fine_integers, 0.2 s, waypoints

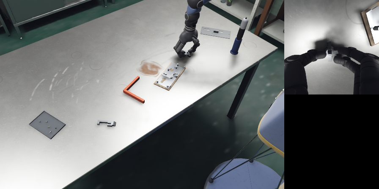R 756 -165 6, 0 0 -100, 35 94 0, 24, tips 0 -26 159, 15 25 161, -15 16 158. Base. Camera 95 848 997, 47 -45 -76, -70 -72 0
75602,-16536,647,-5567,-30908,-26,2436,0,-2614,15876,1517,2521,16097,-1517,1623,15849,0,0,0

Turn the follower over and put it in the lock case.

75604,-16513,570,-5659,-30911,-69,1035,0,-2298,15779,1517,1821,15897,-1517,1824,15915,0,-6,-9
